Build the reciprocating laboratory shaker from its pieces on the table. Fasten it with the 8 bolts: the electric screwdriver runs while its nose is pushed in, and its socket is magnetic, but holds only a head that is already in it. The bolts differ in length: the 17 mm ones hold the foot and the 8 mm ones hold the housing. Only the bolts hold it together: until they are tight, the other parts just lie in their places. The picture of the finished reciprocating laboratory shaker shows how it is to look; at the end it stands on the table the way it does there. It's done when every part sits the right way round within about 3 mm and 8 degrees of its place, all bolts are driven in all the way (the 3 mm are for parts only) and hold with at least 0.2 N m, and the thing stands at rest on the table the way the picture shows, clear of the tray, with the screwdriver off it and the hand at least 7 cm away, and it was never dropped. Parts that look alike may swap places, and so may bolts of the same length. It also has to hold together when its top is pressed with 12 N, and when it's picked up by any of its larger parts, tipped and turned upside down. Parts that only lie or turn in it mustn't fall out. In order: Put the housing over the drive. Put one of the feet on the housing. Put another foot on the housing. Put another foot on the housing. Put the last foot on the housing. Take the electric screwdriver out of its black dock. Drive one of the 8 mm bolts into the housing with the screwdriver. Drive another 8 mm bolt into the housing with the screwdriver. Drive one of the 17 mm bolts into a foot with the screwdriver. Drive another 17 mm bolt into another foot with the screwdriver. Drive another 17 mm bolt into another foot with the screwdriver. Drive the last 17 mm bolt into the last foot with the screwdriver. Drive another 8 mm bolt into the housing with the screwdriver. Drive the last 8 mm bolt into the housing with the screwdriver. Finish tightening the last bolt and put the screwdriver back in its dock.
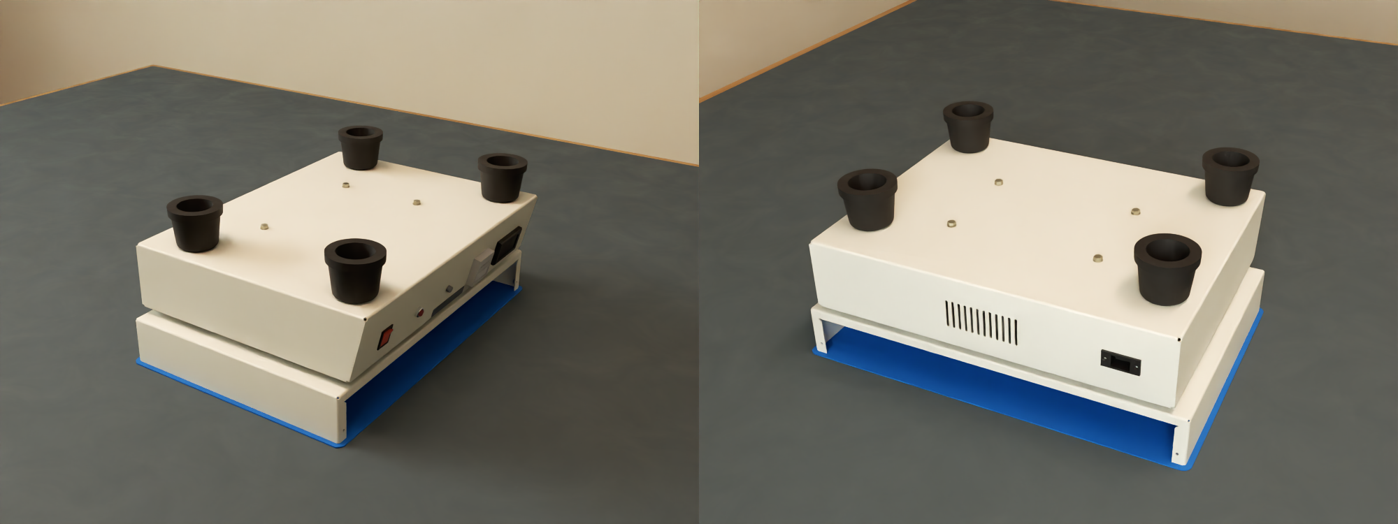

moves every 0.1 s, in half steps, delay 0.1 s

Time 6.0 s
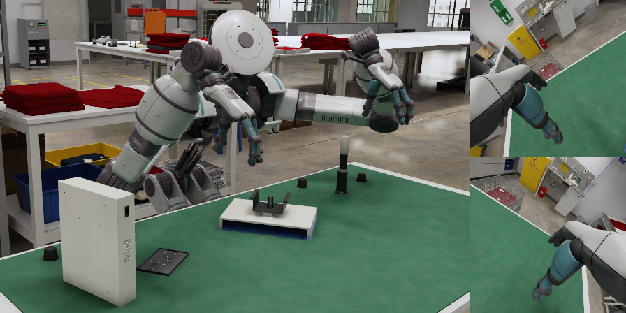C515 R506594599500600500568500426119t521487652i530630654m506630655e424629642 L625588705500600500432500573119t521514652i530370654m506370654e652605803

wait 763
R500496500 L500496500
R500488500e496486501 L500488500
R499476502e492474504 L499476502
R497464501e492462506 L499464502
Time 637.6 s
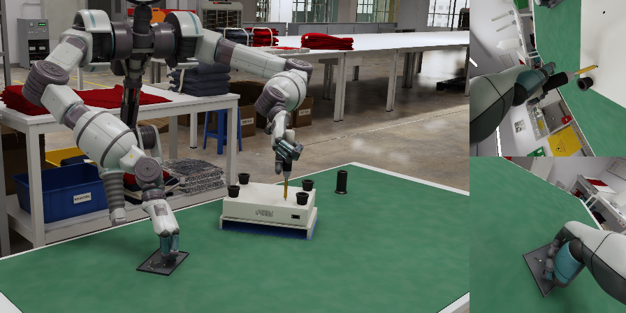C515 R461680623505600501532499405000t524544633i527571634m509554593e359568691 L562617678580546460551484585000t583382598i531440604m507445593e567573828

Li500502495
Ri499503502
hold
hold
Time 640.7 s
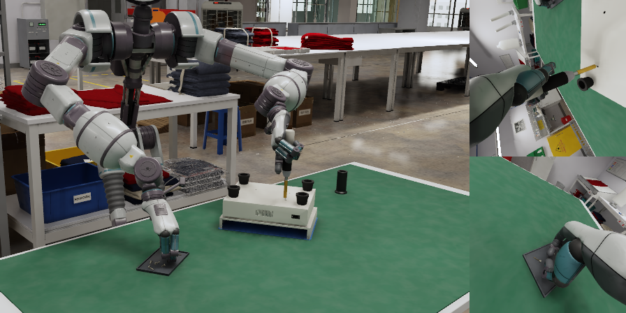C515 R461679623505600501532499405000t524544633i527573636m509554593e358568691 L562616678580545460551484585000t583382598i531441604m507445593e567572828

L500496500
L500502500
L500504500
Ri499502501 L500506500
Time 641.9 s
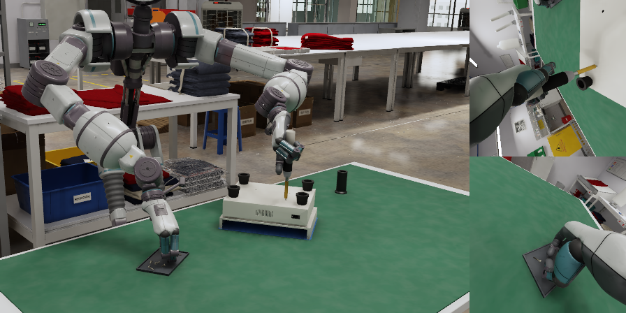C515 R461679623505600501532499405000t524544633i527572635m509554593e358568691 L562617678580545460551484585000t583382598i531441604m507445593e567573828

hold
L500500500
Ri499501502
hold
hold
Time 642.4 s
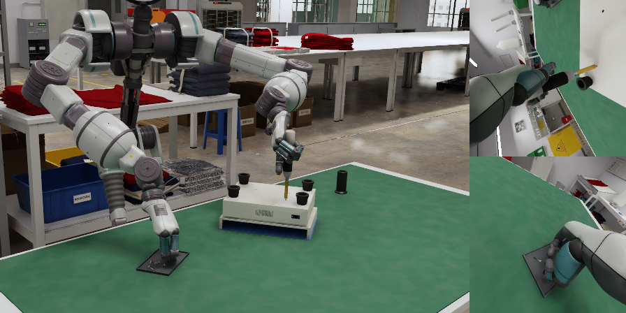C515 R461679623505600501532499405000t524544633i527572636m509554593e358568691 L562617678580545460551484585000t583382598i531441604m507445593e567573828

Ri499502501
hold
hold
hold
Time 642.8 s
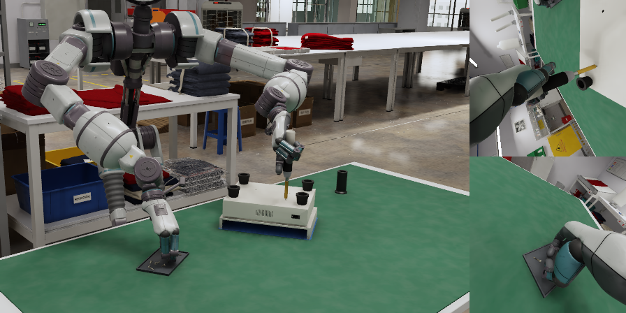C515 R461679623505600501532499405000t524544633i527572635m509554593e358568691 L562617678580545460551484585000t583382598i531441604m507445593e567573828

Ri499503501
hold
hold
hold
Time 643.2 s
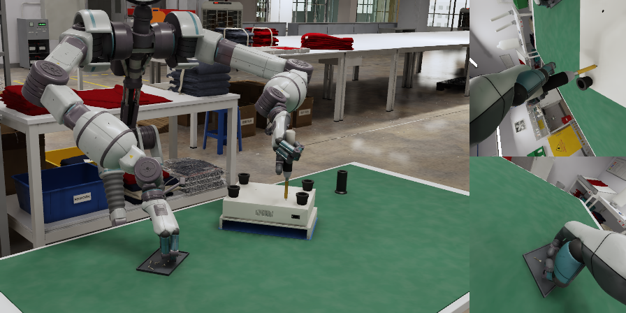C515 R461680623505600501532499405000t524544633i527572635m509554593e359568691 L562617678580545460551484585000t583382598i531441604m507445593e567573828

hold
hold
hold
Ri499502502
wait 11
R498504499
Rt500503500i500498501 L499500497
Rt500505500i500495500 L499502497500500500500
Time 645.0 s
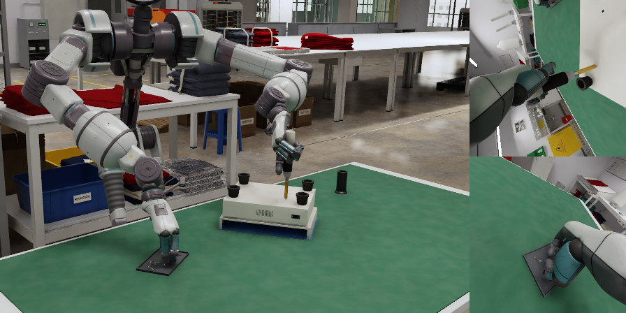C515 R461679623505600501532499405000t524545633i527572636m509554593e358568691 L562618678580545460551484585000t583382598i531441604m507445593e567573828

Rt500505500i501495500 L501504498
Rt500504500i501495500 L501508498500500500500
Rt500500499i500499499 L500508500498500499500
R500502500t500502499i500498499m500500497 L502510501
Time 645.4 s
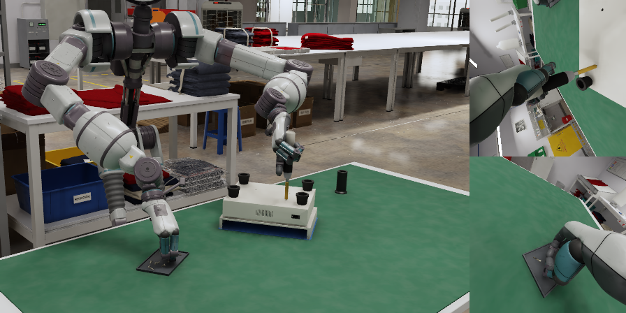C515 R461680623505600501532500405000t524549633i528566635m509554593e359568691 L562618678580544460551484585000t583382598i531441604m507445593e566574828

Ri500498499m500499496
Rm500499496 L502508501
Rm500500496 L500508500
Rm500500497 L498508499
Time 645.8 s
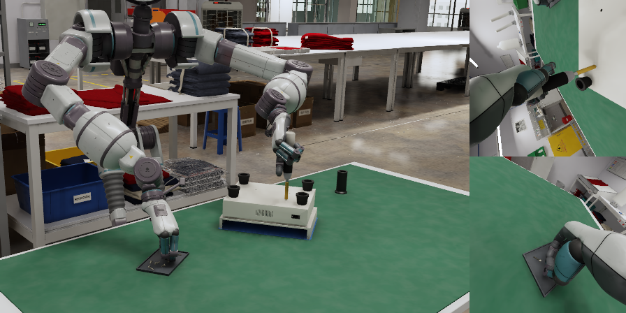C515 R461680623505600501532500405000t524550633i528565635m509554588e359568691 L562619678580545460551484585000t583382598i531441604m507445593e566574828

Rm500500497 L499508497e499500496
Rm500501498 L499508496
Rm500501498
hold
